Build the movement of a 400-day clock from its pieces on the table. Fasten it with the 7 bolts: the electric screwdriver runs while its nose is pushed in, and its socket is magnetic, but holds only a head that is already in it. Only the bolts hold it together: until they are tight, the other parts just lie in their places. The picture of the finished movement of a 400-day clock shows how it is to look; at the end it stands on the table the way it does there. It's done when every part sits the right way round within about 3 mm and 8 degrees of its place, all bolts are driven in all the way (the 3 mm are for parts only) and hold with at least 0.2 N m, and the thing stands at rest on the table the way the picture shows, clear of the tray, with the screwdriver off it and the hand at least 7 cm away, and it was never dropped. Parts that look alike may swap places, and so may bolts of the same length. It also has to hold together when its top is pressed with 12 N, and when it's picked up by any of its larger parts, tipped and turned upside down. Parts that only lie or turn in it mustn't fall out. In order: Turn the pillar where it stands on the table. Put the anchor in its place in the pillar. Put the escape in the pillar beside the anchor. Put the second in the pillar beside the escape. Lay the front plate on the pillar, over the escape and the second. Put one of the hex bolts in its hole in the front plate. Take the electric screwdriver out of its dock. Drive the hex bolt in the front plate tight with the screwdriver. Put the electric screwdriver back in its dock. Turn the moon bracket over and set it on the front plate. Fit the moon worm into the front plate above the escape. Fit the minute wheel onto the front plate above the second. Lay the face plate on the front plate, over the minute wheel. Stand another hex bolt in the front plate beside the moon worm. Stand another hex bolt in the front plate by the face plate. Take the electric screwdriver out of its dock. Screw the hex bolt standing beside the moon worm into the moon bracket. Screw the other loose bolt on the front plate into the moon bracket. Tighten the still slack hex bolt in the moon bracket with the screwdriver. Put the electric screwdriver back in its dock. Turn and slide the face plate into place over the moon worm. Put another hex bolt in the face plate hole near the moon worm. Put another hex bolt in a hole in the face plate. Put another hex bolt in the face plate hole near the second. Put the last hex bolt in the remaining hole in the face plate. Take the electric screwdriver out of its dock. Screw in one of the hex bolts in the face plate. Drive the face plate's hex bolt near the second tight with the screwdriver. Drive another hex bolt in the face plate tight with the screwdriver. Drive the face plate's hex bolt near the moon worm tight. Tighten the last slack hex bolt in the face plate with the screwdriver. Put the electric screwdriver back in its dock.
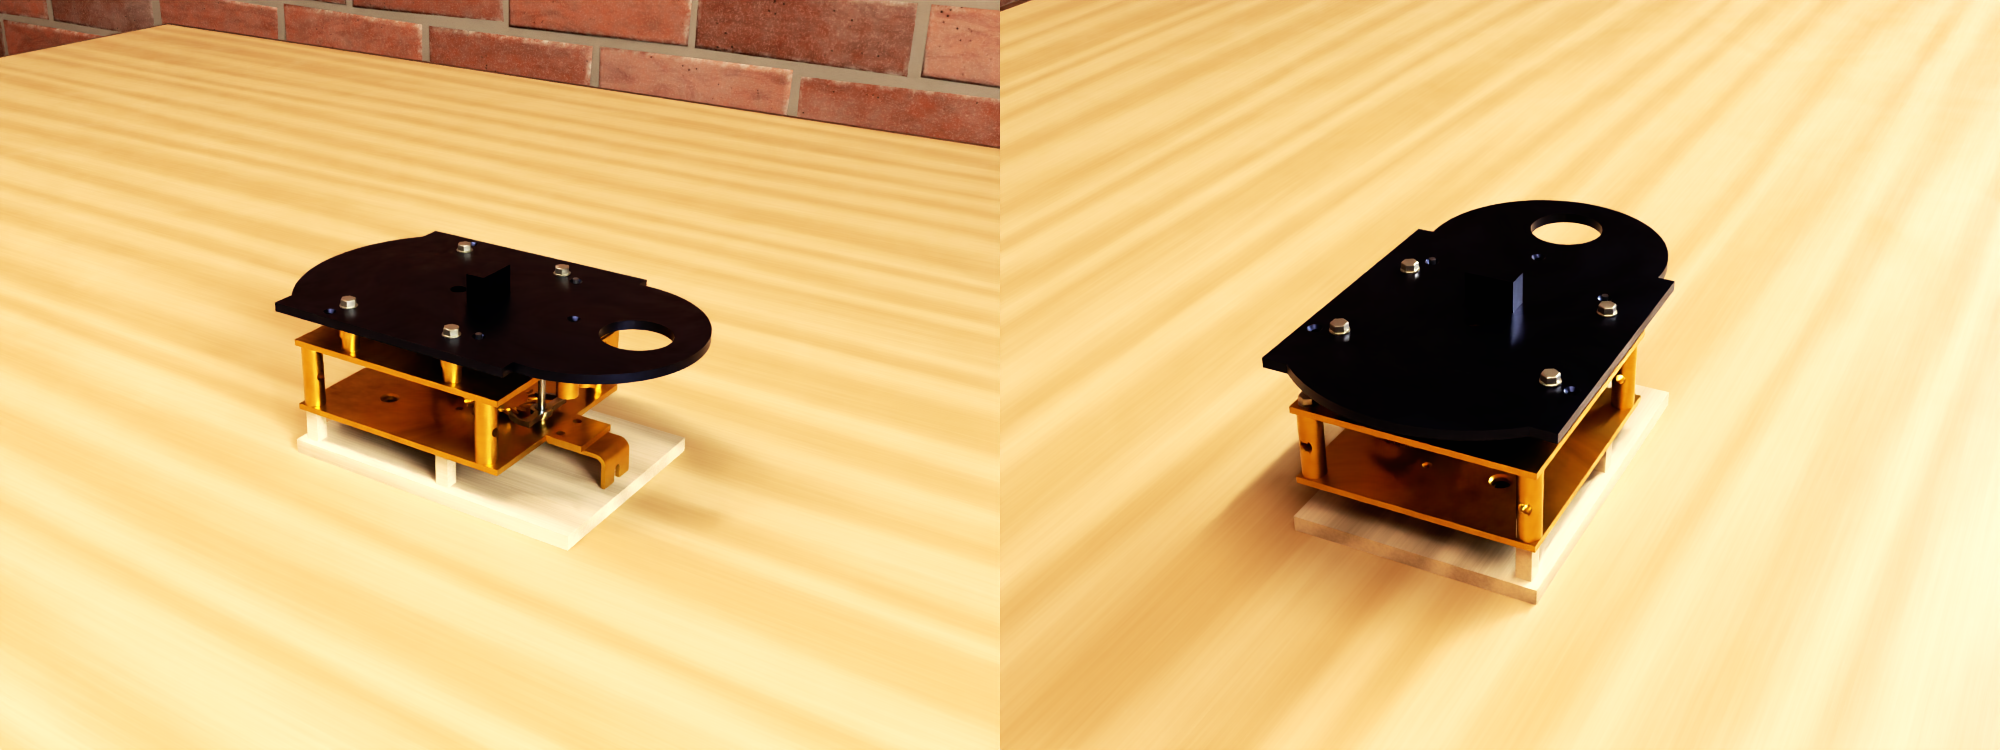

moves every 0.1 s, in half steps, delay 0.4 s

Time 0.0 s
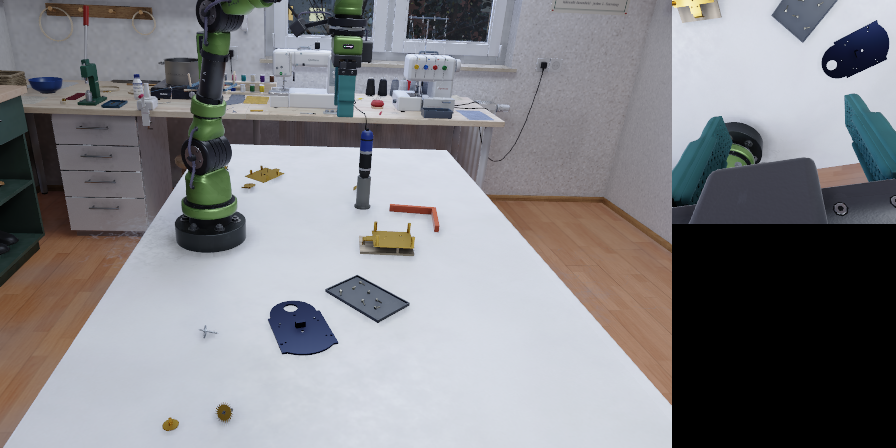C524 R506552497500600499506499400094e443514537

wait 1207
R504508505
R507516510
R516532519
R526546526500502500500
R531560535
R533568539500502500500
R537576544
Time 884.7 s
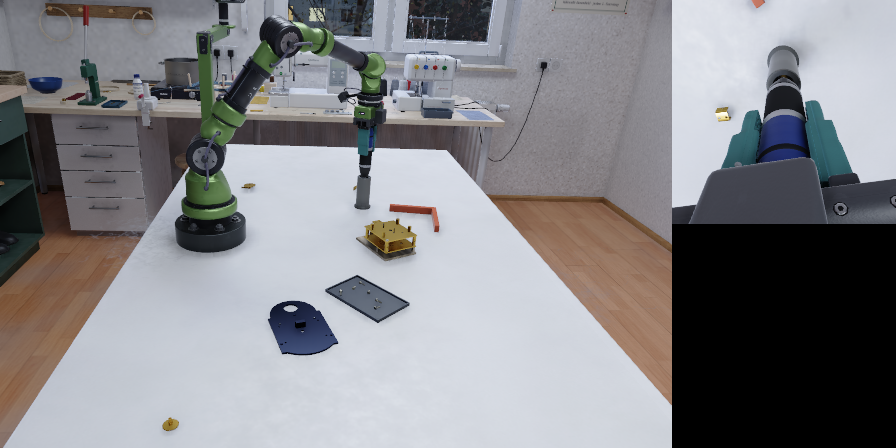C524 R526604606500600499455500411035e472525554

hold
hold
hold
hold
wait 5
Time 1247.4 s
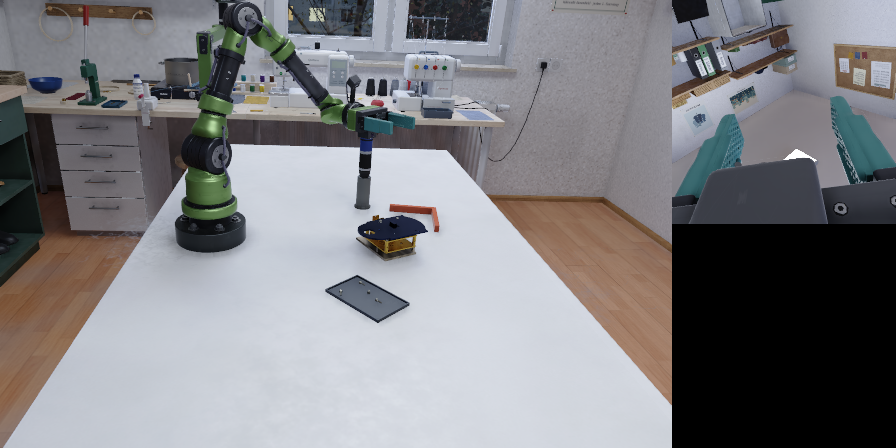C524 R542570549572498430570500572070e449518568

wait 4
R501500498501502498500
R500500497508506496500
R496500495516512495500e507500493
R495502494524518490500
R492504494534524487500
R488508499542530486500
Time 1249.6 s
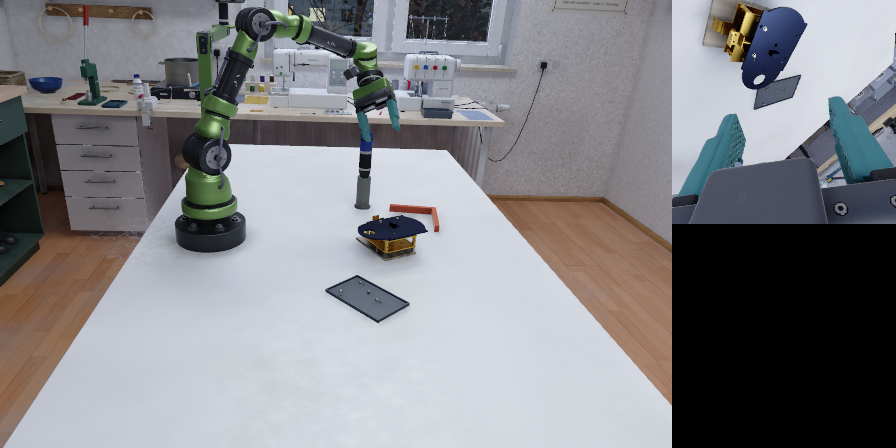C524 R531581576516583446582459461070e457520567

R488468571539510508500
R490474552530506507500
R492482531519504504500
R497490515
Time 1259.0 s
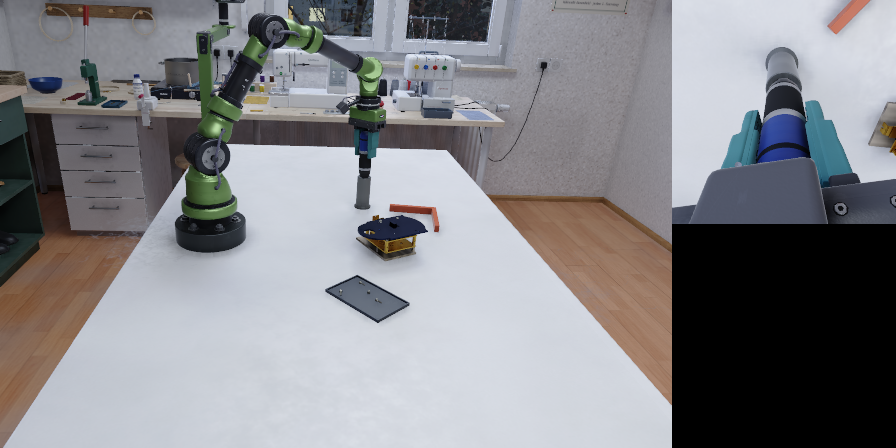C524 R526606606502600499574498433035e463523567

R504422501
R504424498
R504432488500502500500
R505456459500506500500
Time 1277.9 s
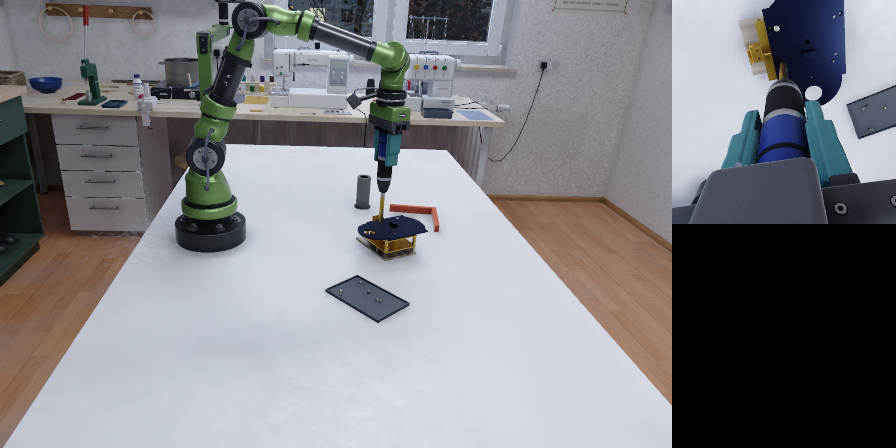C524 R533590541501600498549498413035e457517548

hold
hold
hold
hold
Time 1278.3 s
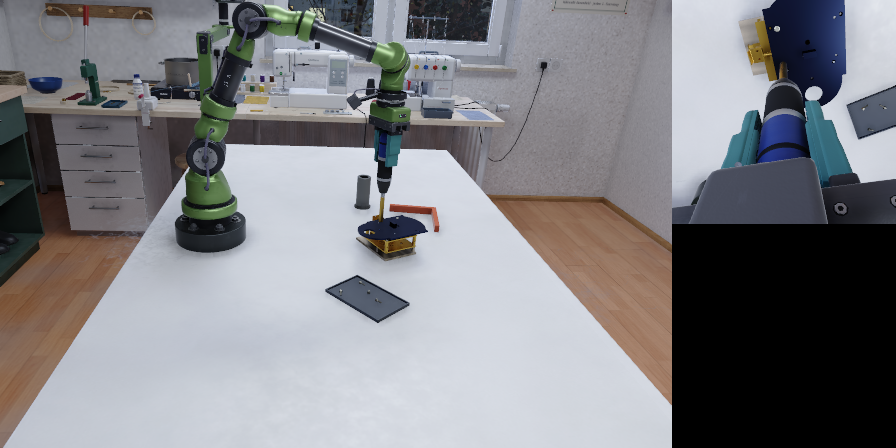C524 R533591542501600498549498413035e457517548

hold
hold
hold
hold
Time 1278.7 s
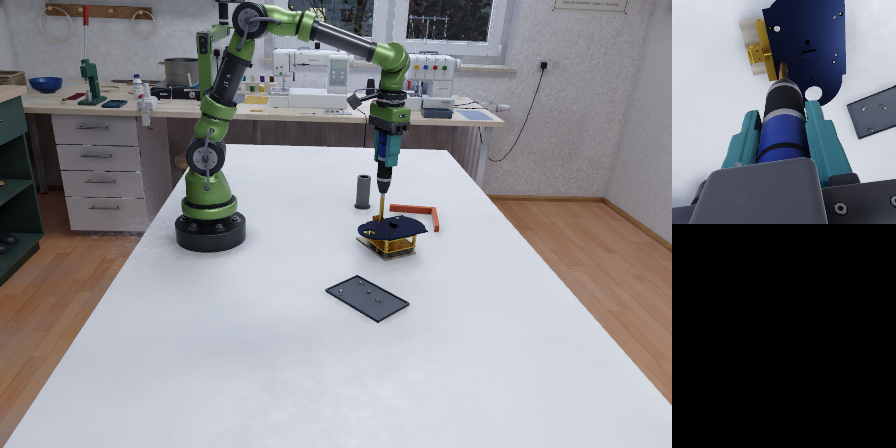C524 R533591542501600498549498413035e457517548

hold
hold
R500504500
R498496499
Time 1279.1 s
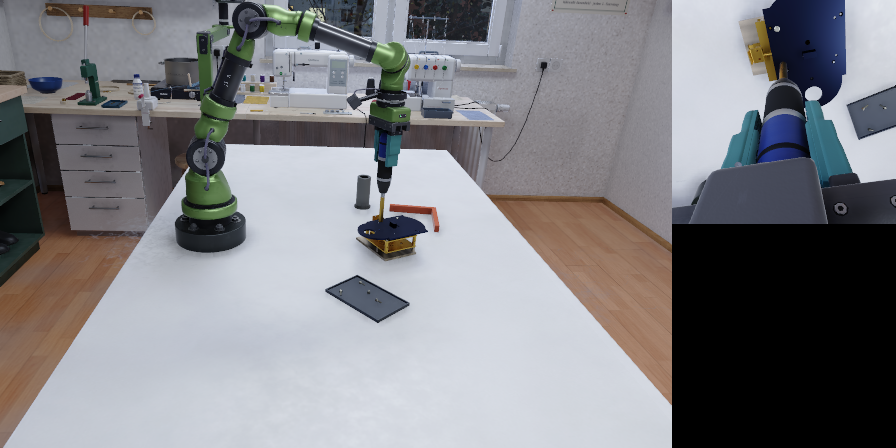C524 R533591542501600498549498413035e457517548

R500488497
R501482498
R500472500
R498466499
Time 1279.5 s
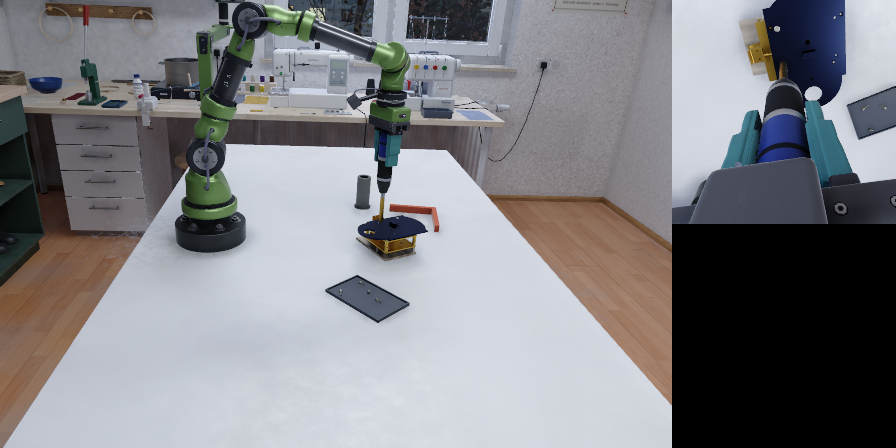C524 R533590542501600498549498413035e457517548

R497462498501500498500
R497474498
hold
hold
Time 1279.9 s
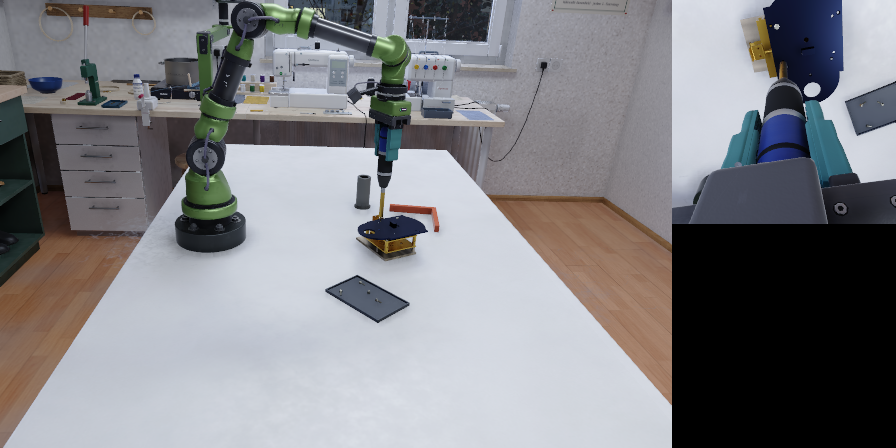C524 R533585541501600499549499413035e456517547

hold
hold
hold
hold
hold
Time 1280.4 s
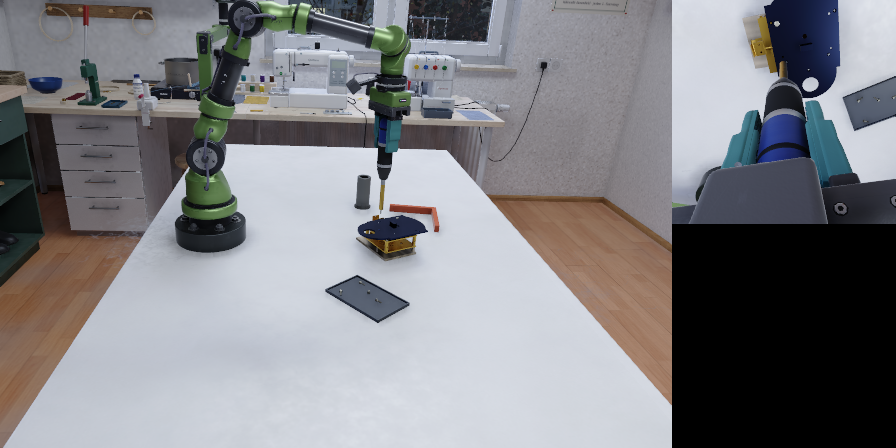C524 R533582541501600499549499413035e455516547

hold
hold
hold
hold
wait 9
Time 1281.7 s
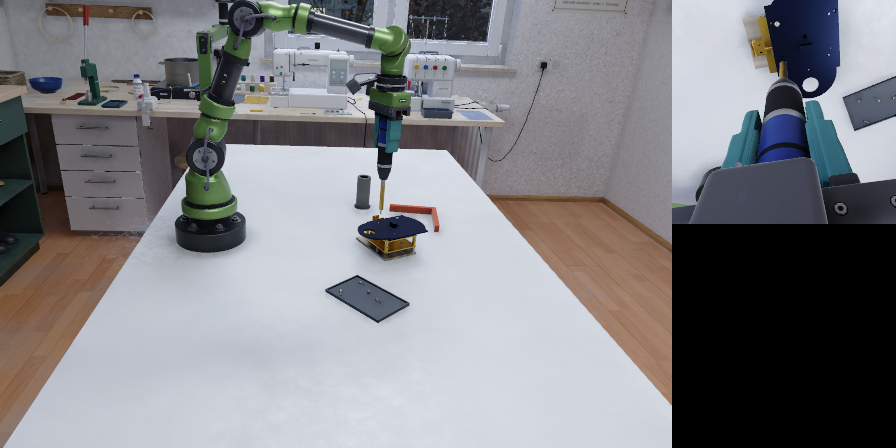C524 R533582541501600499549499413035e455516547

hold
hold
hold
hold
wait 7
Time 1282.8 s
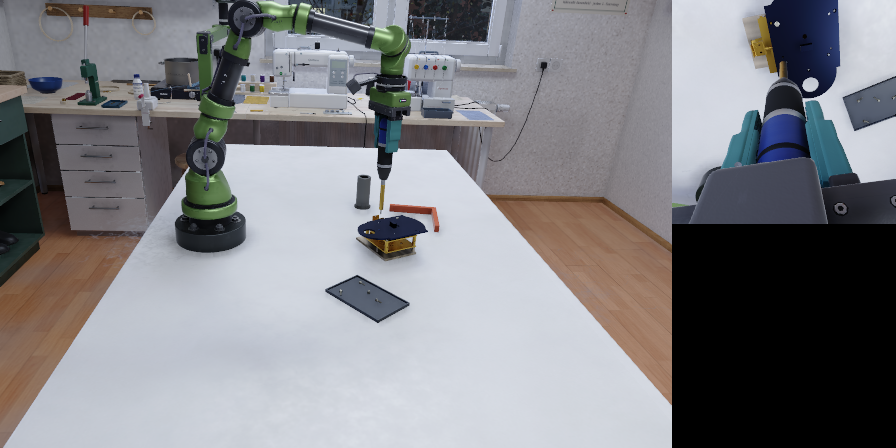C524 R533582541501600499549499413035e455516547

hold
hold
hold
hold
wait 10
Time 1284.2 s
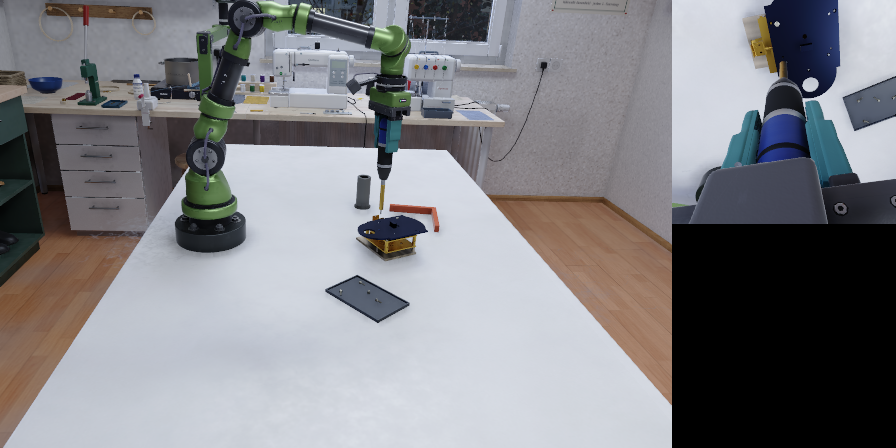C524 R533582541501600499549499413035e455516547

hold
hold
hold
hold
hold
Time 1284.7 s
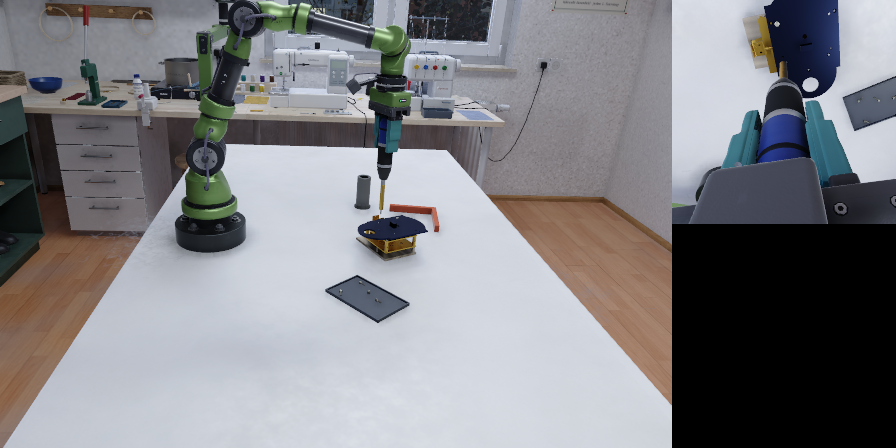C524 R533582541501600499549499413035e455516547

hold
hold
hold
hold
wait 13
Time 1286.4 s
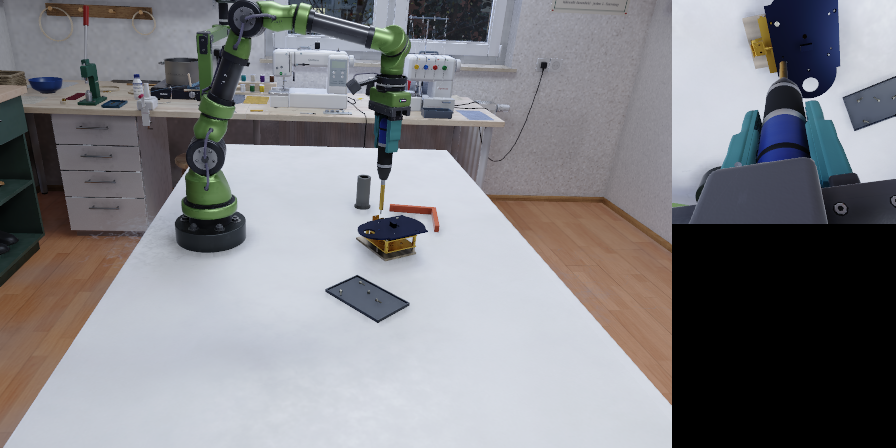C524 R533582541501600499549499413035e455516547

hold
hold
hold
hold
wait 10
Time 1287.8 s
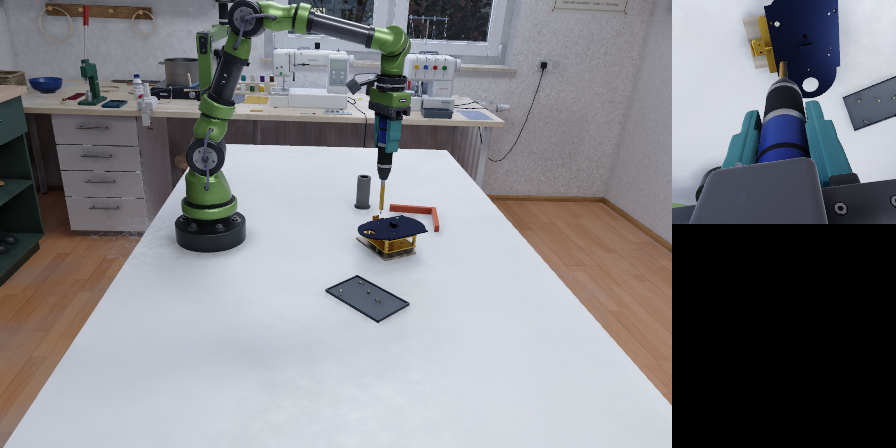C524 R533582541501600499549499413035e455516547

hold
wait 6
R500498503
R496512526
R491528557
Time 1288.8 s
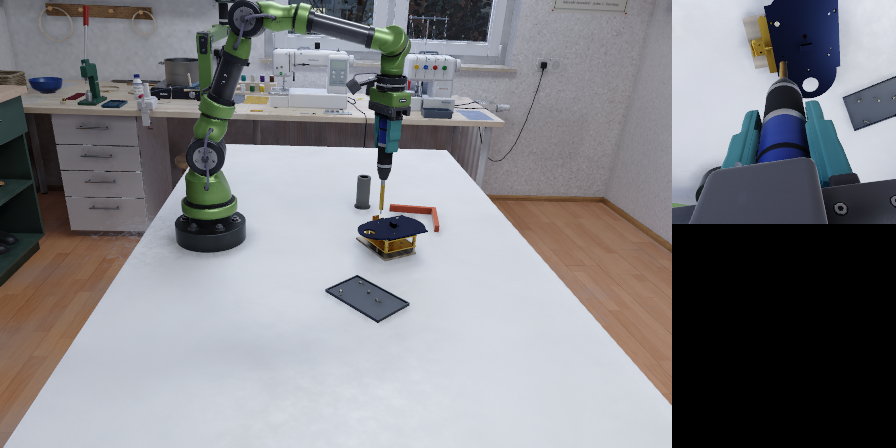C524 R533582541501600499549499413035e455516547

R491522550
R495508521
hold
hold
hold
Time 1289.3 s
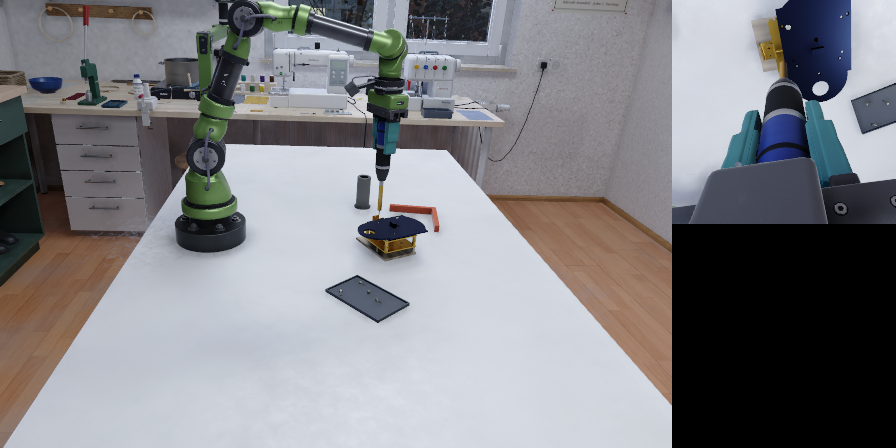C524 R531586549501600499549499413035e454516549

hold
hold
hold
hold
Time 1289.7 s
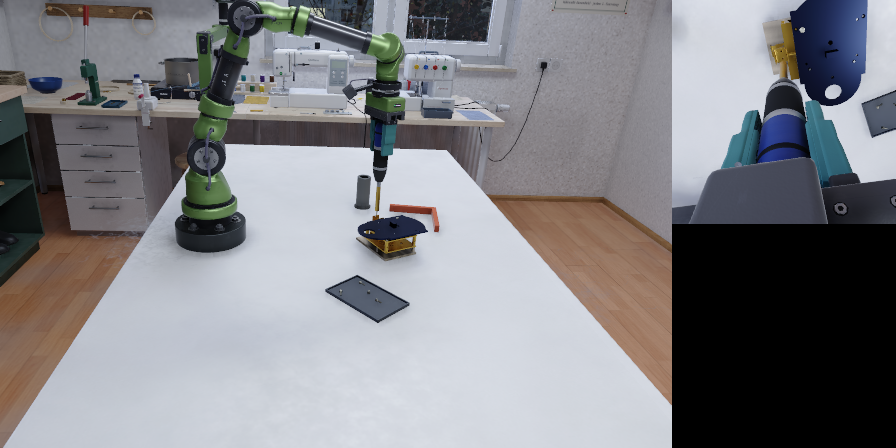C524 R531587550501600499549499413035e454516549

hold
hold
hold
hold
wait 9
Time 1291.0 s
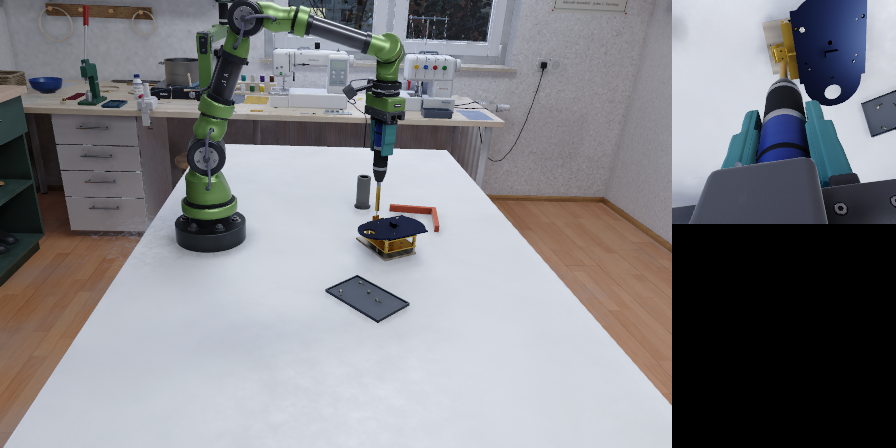C524 R531587550501600499549499413035e454516549

hold
hold
hold
hold
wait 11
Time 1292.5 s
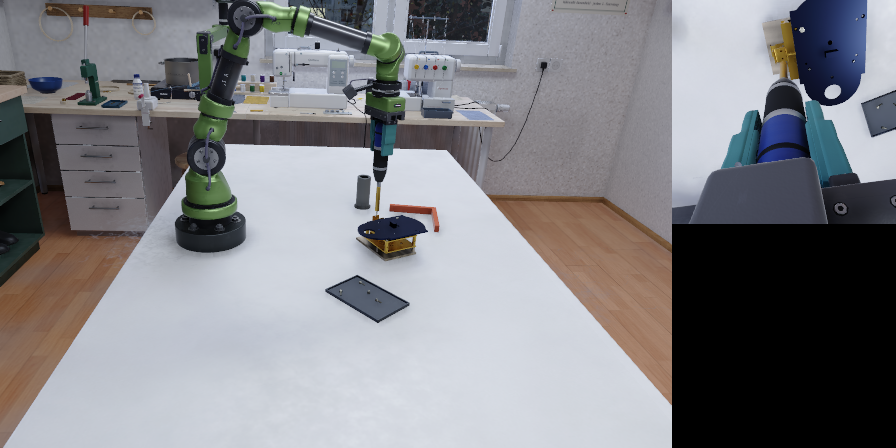C524 R531587550501600499549499413035e454516549

hold
hold
hold
hold
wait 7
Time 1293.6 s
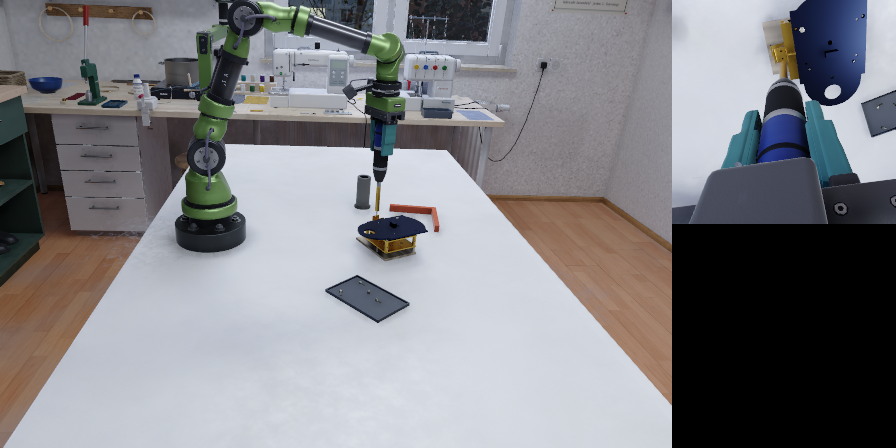C524 R531587550501600499549499413035e454516549

hold
hold
hold
hold
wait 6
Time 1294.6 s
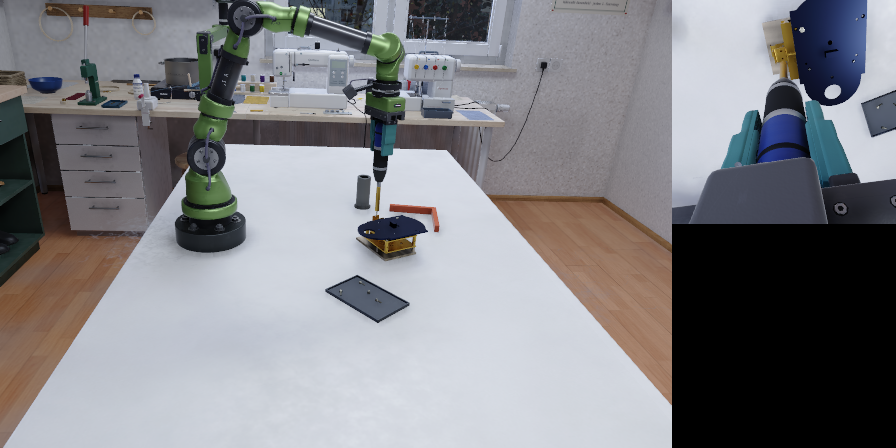C524 R531587550501600499549499413035e454516549

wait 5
R500502500
R500510500
R502516501
R500516503
R499510502
hold
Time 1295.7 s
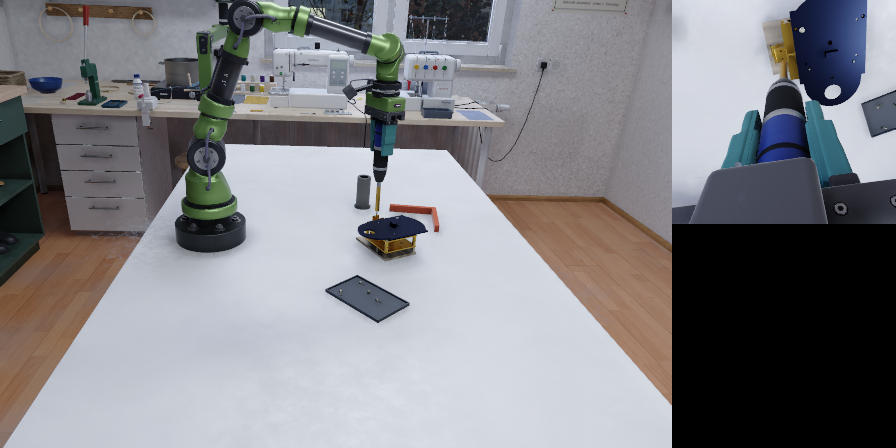C524 R531587550501600499549499413035e455516549

hold
hold
hold
hold
